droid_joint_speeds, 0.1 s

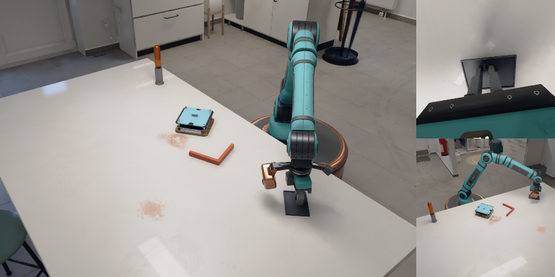R joints -65 27 83 5 71 77, 394 771 776, -9 2 -100, 24 97 0, 15. Base. Camera 948 1628 1691, -22 -79 -57, -96 27 0

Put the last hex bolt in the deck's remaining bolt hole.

[0.00, 0.00, 0.00, 0.00, 0.00, 0.00, 1.00, 0.000, 0.000, 0.00]
